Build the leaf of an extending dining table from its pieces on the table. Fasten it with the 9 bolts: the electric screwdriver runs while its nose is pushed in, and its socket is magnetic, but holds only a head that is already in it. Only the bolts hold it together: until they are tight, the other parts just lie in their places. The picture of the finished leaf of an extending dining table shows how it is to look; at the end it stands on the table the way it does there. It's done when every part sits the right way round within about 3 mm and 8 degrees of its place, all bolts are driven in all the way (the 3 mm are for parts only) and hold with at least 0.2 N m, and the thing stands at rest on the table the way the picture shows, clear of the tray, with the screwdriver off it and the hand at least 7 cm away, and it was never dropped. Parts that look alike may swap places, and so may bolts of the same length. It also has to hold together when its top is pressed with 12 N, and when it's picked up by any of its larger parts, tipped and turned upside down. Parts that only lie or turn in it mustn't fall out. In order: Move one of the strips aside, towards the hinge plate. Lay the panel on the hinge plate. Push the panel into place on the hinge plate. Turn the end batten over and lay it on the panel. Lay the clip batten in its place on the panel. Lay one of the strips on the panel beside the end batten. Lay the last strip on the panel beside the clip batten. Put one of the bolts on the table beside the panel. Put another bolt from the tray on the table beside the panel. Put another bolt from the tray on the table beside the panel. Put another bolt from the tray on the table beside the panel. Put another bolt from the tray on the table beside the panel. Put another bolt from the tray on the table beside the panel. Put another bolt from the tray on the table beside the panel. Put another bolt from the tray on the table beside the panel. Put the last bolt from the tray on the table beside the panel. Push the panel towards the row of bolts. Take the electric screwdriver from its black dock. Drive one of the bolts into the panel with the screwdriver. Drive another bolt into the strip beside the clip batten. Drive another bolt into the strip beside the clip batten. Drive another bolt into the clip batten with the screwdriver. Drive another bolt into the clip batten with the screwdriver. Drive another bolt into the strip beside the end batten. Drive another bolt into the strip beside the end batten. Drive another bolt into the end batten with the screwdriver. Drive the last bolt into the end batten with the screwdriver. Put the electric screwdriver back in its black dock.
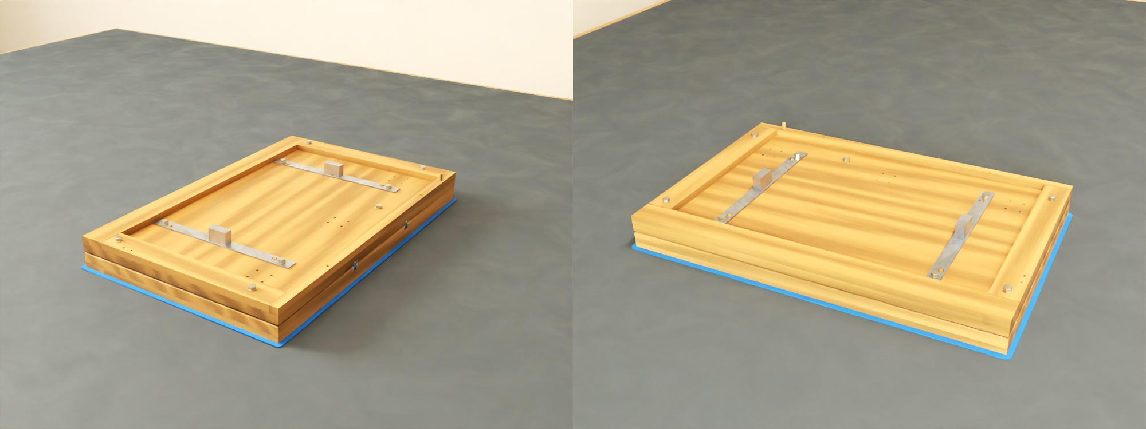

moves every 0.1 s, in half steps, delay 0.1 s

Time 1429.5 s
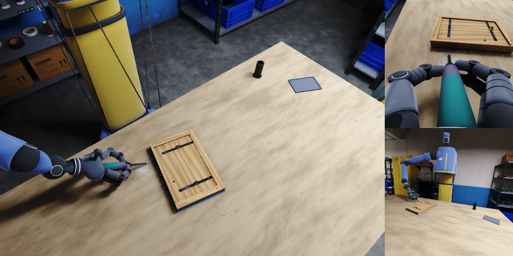C554 R439730368573558535543500410019t500479657i515520659m485521658e304595355

hold
hold
hold
hold
hold
hold
hold
hold
hold
hold
hold
hold
hold
hold
hold
hold
hold
hold
hold
hold
hold
hold
hold
hold
hold
hold
hold
hold
hold
hold
hold
hold
hold
hold
hold
hold
hold
hold
hold
hold
hold
hold
hold
hold
hold
hold
hold
hold
hold
hold
hold
hold
hold
hold
hold
hold
hold
hold
hold
hold
hold
hold
hold
hold
hold
hold
hold
hold
hold
hold
hold
hold
hold
hold
hold
hold
hold
hold
hold
hold
hold
hold
hold
hold
hold
hold
hold
hold
Ri500489495
hold
hold
hold
hold
hold
hold
hold
Rm500487494
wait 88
R501496503
R505494504
R508494507496498498500
R510494508
R510494508496498498500
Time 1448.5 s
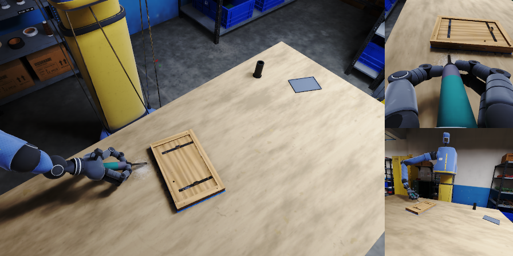C554 R440729368574558535544498410019t500479657i515520659m485521658e304595355

R510494508496498498500
R510494508496498498500
R510494508496500498500
R508496507496500498500e507500494
R506498507
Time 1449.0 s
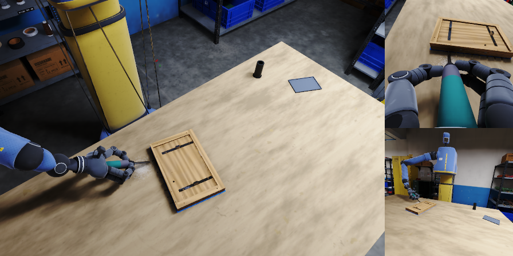C554 R443729370574558534545495411019t500479657i515520659m485521658e305596355

R503498503
R501500503
R501502503
R500502504
R500502504
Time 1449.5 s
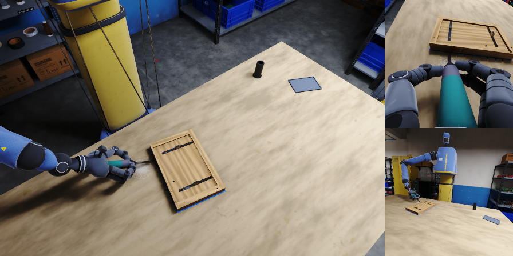C554 R443730370574558534545495411019t500479657i515520659m485521658e306596354

R499496502
hold
hold
hold
hold
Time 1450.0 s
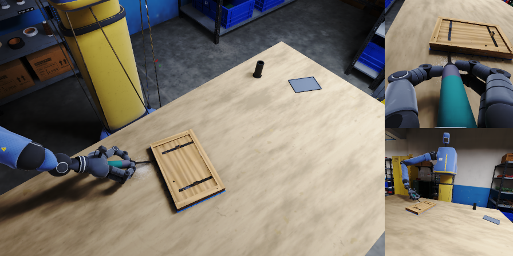C554 R443730370574558534545495411019t500479657i515520659m485521658e306596354

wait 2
R502494505497498501500
R504494506
R507494505
R507496505
R507496505
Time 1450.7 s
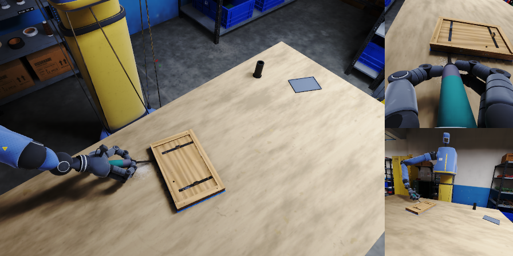C554 R444730371574558534546494411019t500479657i515520659m485521658e307596354

R506494507
R506494507
R507494505
R507496505
R509496506
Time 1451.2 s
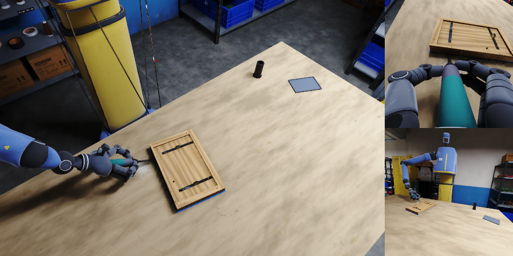C554 R445729371574558534546494411019t500479657i515520659m485521658e307596354

R509496506
R509496506
R509498506
hold
hold
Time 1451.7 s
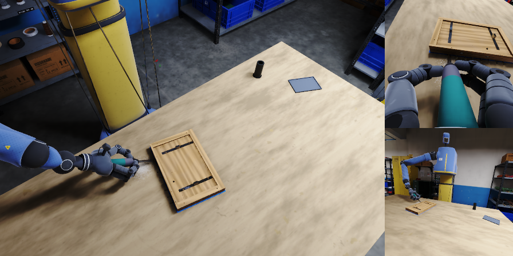C554 R446729372573559534546494411019t500479657i515520658m485521658e308597354

R507498505501502498500
R509498506511508505500
R509498506520516510500
R509498506499500497500
R507500505467476480500e508500497
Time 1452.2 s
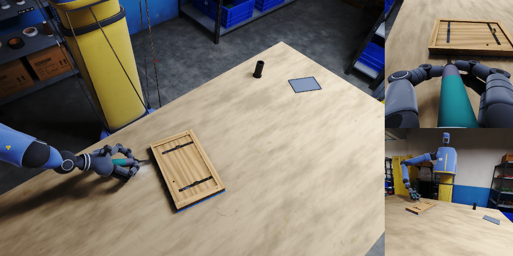C554 R446729372573559534540503409018t500479657i515520658m485520658e308597354

R507500505474480485500
R507498505504502500500
R505500504516512502500
R502504505512508496500
R502506505508502490500
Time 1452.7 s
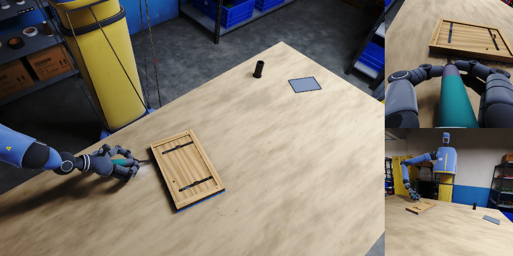C554 R446730371575556535545494411018t500479657i515520658m485520658e308598354

R503508503507500488500
R503506503506500485500
R504506506505500487500
R504504506505502489500
R504504506505502489500
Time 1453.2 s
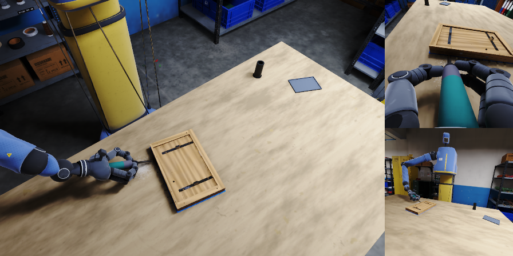C554 R445732371580546537545494411018t500479657i515520658m485520658e308603357

hold
hold
R504498506
R500498504
R495496502
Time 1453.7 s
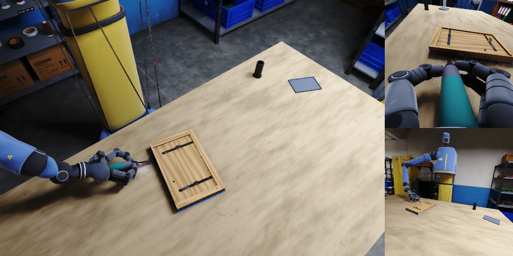C554 R445732371582543537544494410018t500479657i515520659m485520658e307604358

R487496499
R483496495
R478494491
R483494493
R488494497
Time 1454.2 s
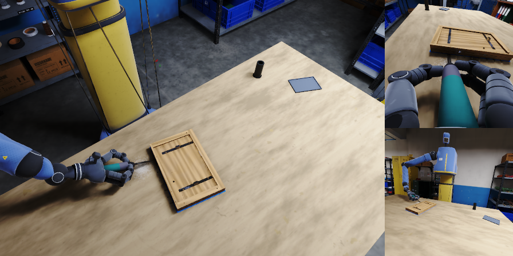C554 R441732369582543538544494410019t500479657i515520659m485520658e305603358

hold
R497496501
Re507498494
hold
hold
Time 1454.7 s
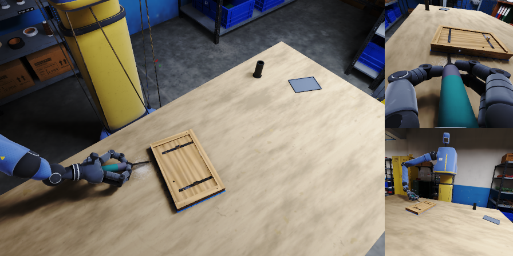C554 R440732369582543538544494411019t500479657i515520659m485520658e304602358

hold
hold
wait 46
R502490501499498502500
R504482500497494503500
R512466496492486510500
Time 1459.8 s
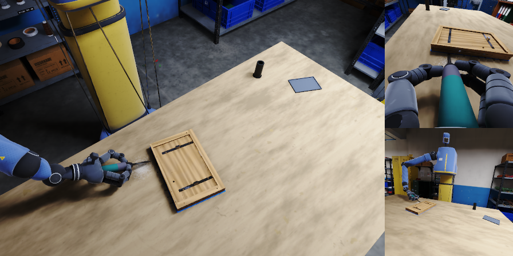C554 R440731368581543538545494411019t500479657i515520659m485520658e305602357

R523452496486476518500
R533440494481468525500e543446457
R538438496480460528500e553458459
R541438499475456531500e564476464
R547438506471454529500e584480458
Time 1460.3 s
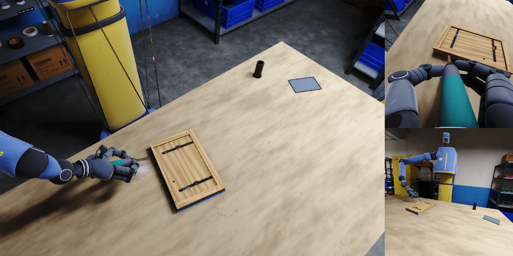C554 R447719367561562549567492426019t500479657i515520659m485520658e312591350

R553440513469454528500
R560446518465452527500
R561452525462450524500
R557458534461450521500
R556464542460452518500e644460470
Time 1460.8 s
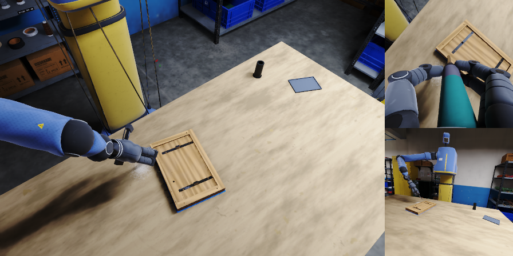C554 R460708371526586544592492461019t500479657i515520659m485520658e338583338

R555472546457452515500
R548482546457452511500
R542492545457452506500e629478496
R535502542458454502500t500513493
R527508539461458499500
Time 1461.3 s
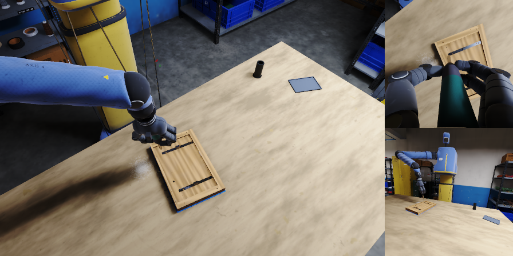C554 R473704382505599512599494509018t500479657i515520659m485520658e377575334

R518514529472470499500
R511514520482480501500e549504507
R504512510491490501500
R502506505
R498502504
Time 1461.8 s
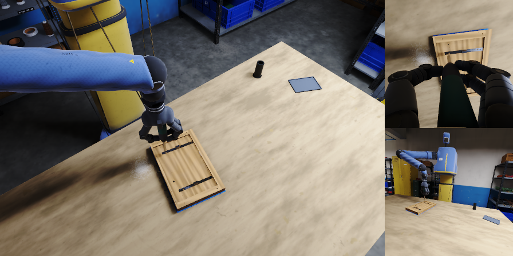C554 R475708385504600498597497526018t500479657i515520659m485520658e388576335

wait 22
Ri500489494
hold
hold
hold
hold
hold
hold
hold
hold
hold
hold
R498500506
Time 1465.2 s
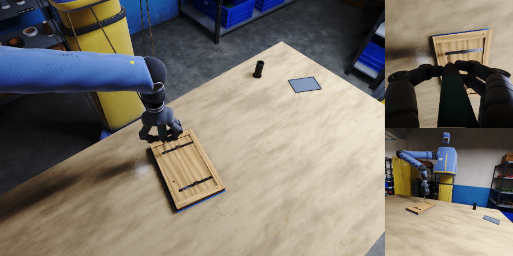C554 R475709385504600498597496526018t500479657i515520659m485520658e389576336

R495502507
R493504506
R494502504
R497504503
R497504501
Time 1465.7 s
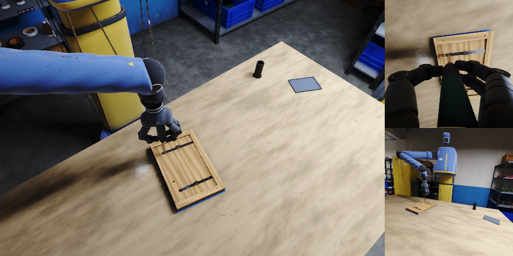C554 R474710386504600498597496526018t500479657i515520659m485520658e388577336

R499506502
R499506502
R499506502
R499504502
R499506502e500502500
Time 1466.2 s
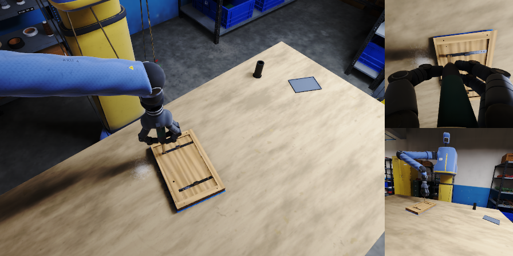C554 R474713386504600499597496526018t500479657i515520659m485520658e388579336

R501504503
R499494502
Ri500489495
hold
R501496503
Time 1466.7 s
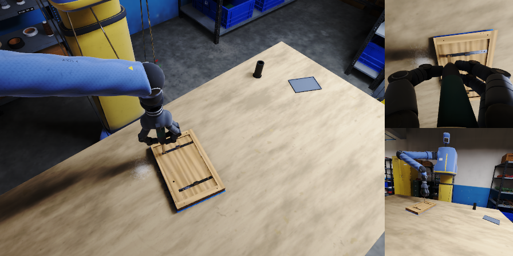C554 R474713385504600499597496526018t500479657i515520659m485520658e388579336

hold
hold
hold
R501500503498500499500
R501504503
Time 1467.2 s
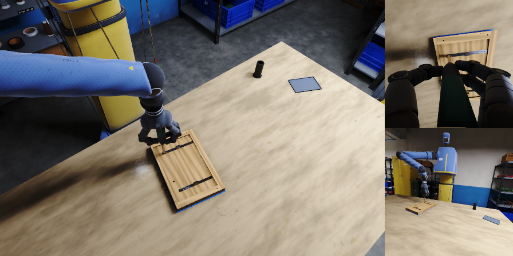C554 R474713385504600498597496526018t500479657i515520659m485520658e388579336

R499508502
hold
hold
hold
R499504502
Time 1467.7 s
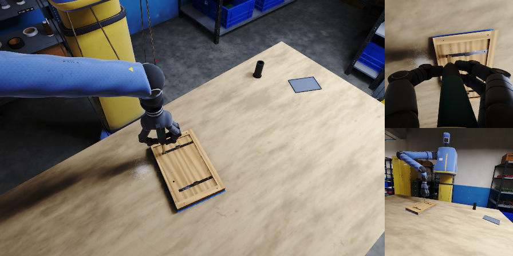C554 R474714385505600499597496526018t500479657i515520658m485520658e388579336

R499506502
hold
Rm500488494
hold
R499504502
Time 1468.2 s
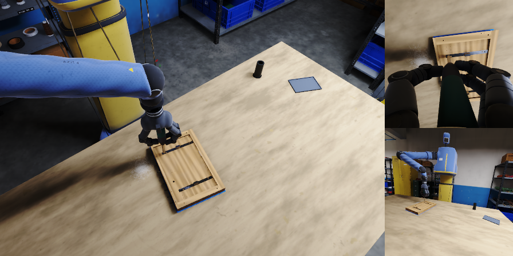C554 R474714385505600499597496526018t500479657i515520658m485520658e388579336

hold
R499506502
hold
hold
hold
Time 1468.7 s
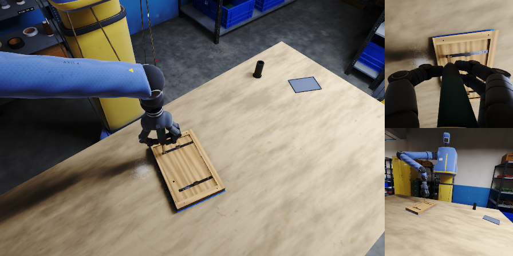C554 R474714385505600499597496526018t500479657i515520658m485520658e388580336

hold
R499504502
R499506502
hold
hold
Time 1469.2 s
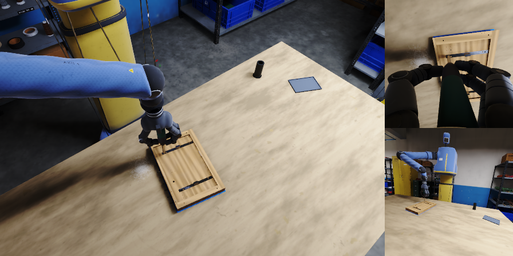C554 R474715385505600499597496526018t500479657i515520658m485520658e388580336

hold
hold
hold
R499504502
R499506502
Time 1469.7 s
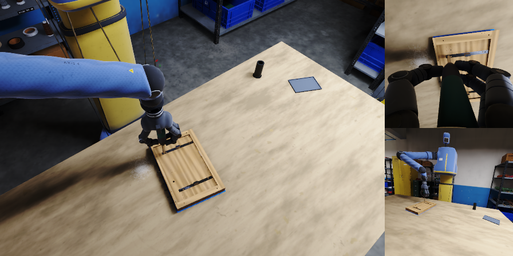C554 R474715385505600499597496526018t500479657i515520658m485520658e388580336

hold
R499504502
Rt500513494
R499504502
hold
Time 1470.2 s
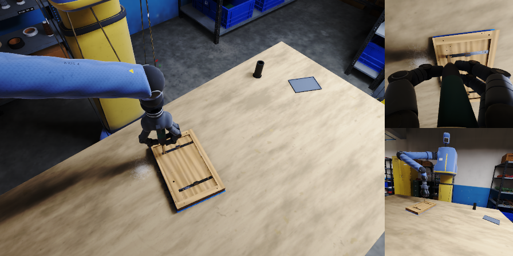C554 R474715385505600499597496526018t500479657i515520658m485520658e388580336

R499506502
hold
hold
hold
hold
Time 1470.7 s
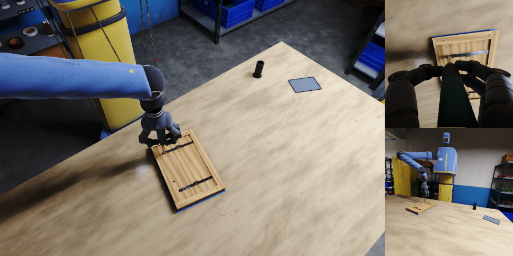C554 R474715385505600499597496526018t500479657i515520658m485520658e388580336

hold
hold
R500506500
R499506502
hold
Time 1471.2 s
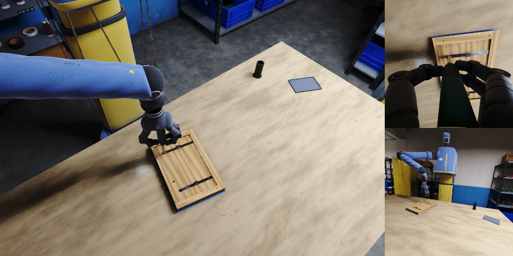C554 R474715386505600499596496526018t500479657i515520658m485520658e388580336

hold
hold
hold
hold
Re373752589
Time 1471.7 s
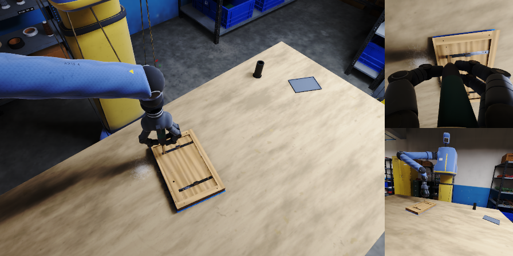C554 R474715386505600498597496526018t500479657i515520658m485520658e388580336

R499504502
R493502497e390708574
R485494490e418630547
R487482490t500515493m500490495e452546517
R490472492503506499500i500488494m500489495e484472487
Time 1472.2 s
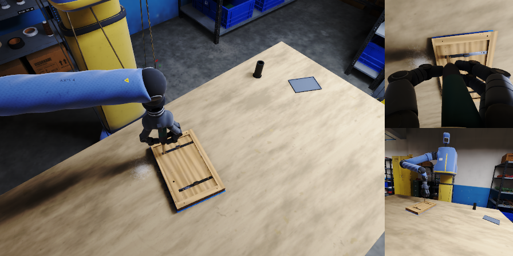C554 R474714386504600499597496526019t500479657i515521659m485520659e376606345

R496464488508514501500e494438472
R487470478516524502500e479438472
R480472464525536502500e462432472
R473476455532544502500e443438475
R468482450534546501500
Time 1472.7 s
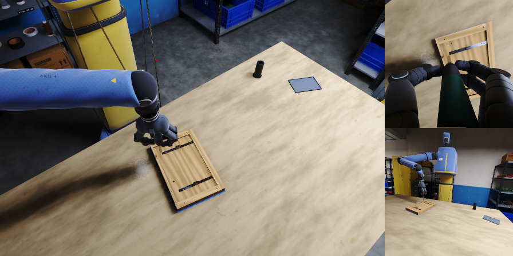C554 R471708380504599511600495505019t500479657i515521659m485520659e370594339

R464488451536546497500
R460498456535546495500
R455506458533546492500
R452510459533546488500
R450514463532548485500
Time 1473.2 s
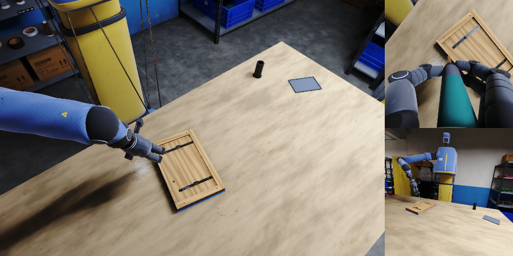C554 R460708367520590538591497459019t500479657i515520659m485520659e341592341

R448518468530548484500
R448522474527546481500
R449528482526546478500
R454536490525548476500
R461546501521546474500e406526557
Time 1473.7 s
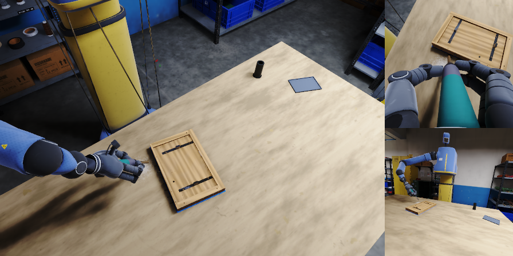C554 R448715360551574544566499425018t500479657i515520659m485520659e312598352

R468550509517542474500e425520547
R476548512513538477500
R478544511512532481500
R485534509508522486500
R493524506503512493500
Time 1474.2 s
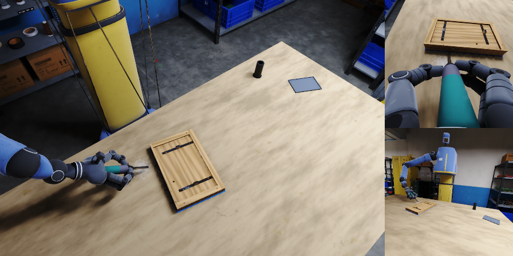C554 R442727362574558534542500409018t500479657i515520659m485520659e298605363

R500514504
R500508504
hold
hold
hold
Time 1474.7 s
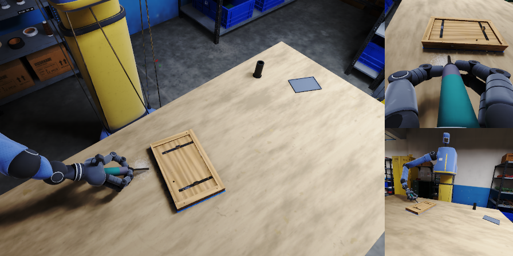C554 R442729362575557533540500408018t500479657i515520659m485520659e298607364

hold
hold
hold
hold
hold
hold
hold
hold
Ri500489495
hold
hold
hold
hold
hold
Rt500514491
hold
hold
hold
hold
hold
hold
hold
hold
hold
hold
hold
hold
hold
hold
hold
hold
hold
hold
hold
hold
hold
hold
hold
hold
hold
hold
hold
hold
hold
hold
hold
hold
hold
hold
hold
hold
hold
hold
hold
Ri500489496
hold
hold
hold
hold
hold
hold
hold
hold
hold
hold
hold
hold
hold
hold
hold
hold
hold
hold
hold
hold
hold
Ri500490496
hold
hold
hold
hold
hold
hold
hold
hold
hold
hold
hold
hold
hold
hold
hold
hold
hold
hold
hold
hold
Rt500514490
hold
hold
hold
hold
hold
hold
hold
hold
hold
Rm500488494
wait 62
Ri500490497
hold
hold
hold
hold
hold
hold
hold
hold
hold
hold
hold
hold
hold
R501496503
R505496504498500499500
R507496505
R508494507496498498500
R510494508496498498500e508500497
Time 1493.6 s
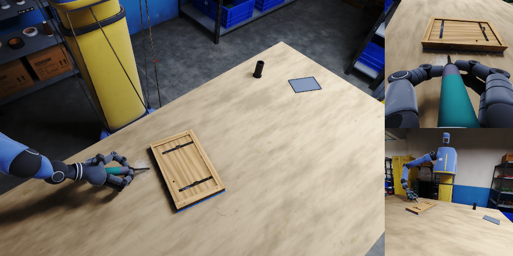C554 R443729363576557533540499408018t500479657i515520659m485520659e298607364

R511494509497498497500
R510496508
R505498509498500499500
R504498506498500499500
R501500503
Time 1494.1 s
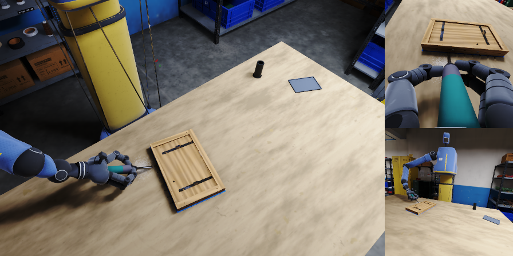C554 R445729364576556533541497409018t500479657i515520659m485520659e300608364

hold
R499500502
R501502503
R499496502
hold
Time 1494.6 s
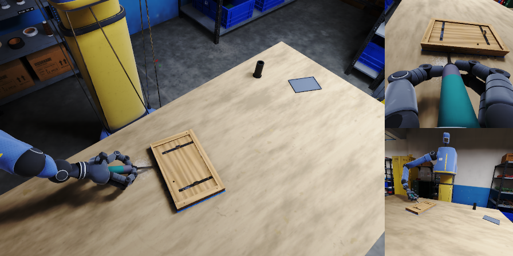C554 R446730364577555533542496409018t500479657i515520659m485520658e300608364

R501494503
hold
hold
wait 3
R503494503
R504494506
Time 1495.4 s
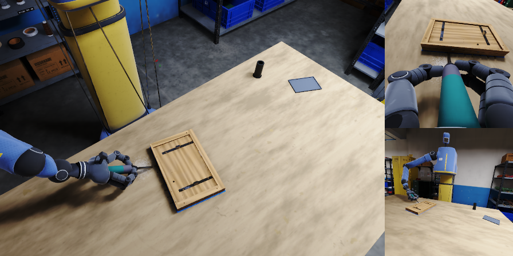C554 R446730364577555533542496409018t500479657i515520659m485520658e300608364

R506494507
R507496505
R507494505
R507494505
R507496505
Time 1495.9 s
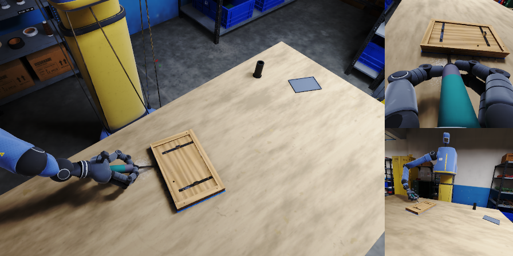C554 R447729365577555533542496409018t500479657i515520659m485520658e300609364

hold
R502496505
R502496505
R505498504
hold
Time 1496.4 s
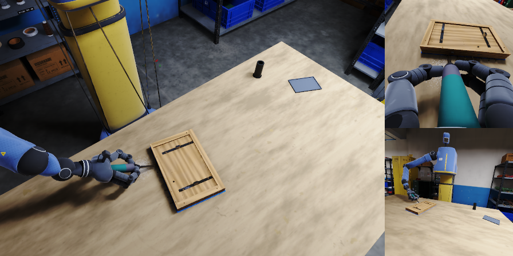C554 R448729365577555533541496409018t500479657i515520659m485520658e301609364

R504498506
R504498506505504504500
R504498506518512509500t500514491
R504498506510506506500
R504498506477484488500
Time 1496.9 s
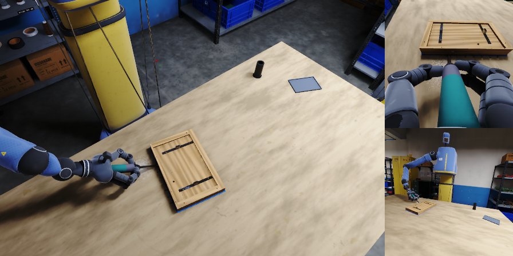C554 R448730366576556533537504407018t500479657i515520659m485520658e301610364

R505498504466476484500i500490496
R504496506491492496500
R504498506514508503500
R500502504515508500500
R499504502509504493500
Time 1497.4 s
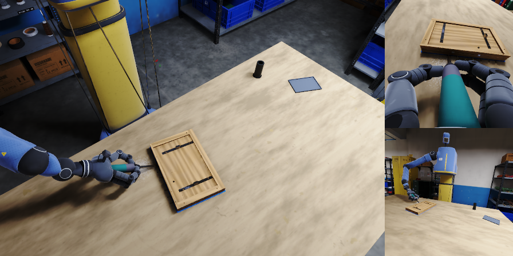C554 R448730366577555533542495410018t500479657i515520659m485520658e301610364

R499506502507500488500
R501506503505500487500
R499506502505500487500
R498506504505500489500e509516506
R498506504504500491500
